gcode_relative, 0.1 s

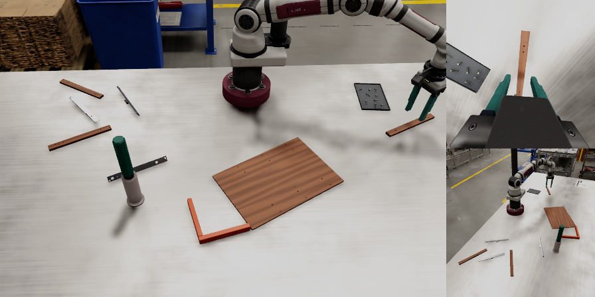R 195 520 818, 0 -1 -100, 90 43 -1, 44. Camera 1082 -115 1591, -70 2 -72, 3 100 0

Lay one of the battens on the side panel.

G91 G1 X0.5 Y0.2 Z-7.0
